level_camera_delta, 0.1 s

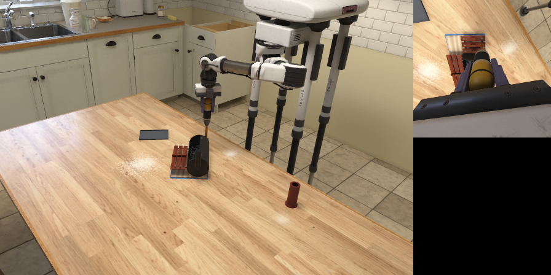R 28 677 1436, 0 100 -1, 98 0 19, 36. Base. Camera 891, 2 50 87, 100 -4 0

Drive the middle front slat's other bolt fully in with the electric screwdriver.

R500500499501500500464 B500500500
